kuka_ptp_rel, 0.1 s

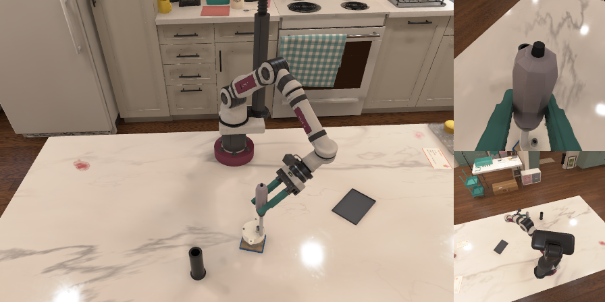R joints -30 44 83 -85 92 -79, 477 50 206, 30 -77 -56, -94 -34 -3, 32. Camera 1133 -48 964, -77 1 -64, 3 100 -2

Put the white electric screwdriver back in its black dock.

PTP_REL {A1 0.03, A2 -0.27, A3 0.35, A4 0.08, A5 -0.36, A6 0.26}
GRIP(0.5)
